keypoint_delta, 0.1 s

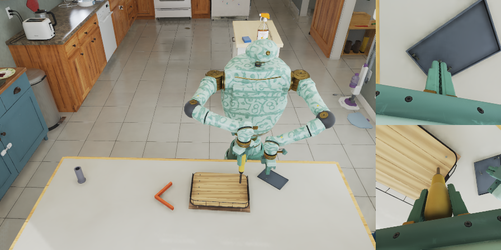R 239 1104 1132, 1 100 0, 75 -1 66, 34. L 406 1272 1213, 0 100 -2, 0 -2 -100, 2. Base. Camera 1305, -2 60 80, 100 4 0

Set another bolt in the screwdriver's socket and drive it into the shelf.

R500505500523500522472501477 L500479502486493466495500473 B500500500
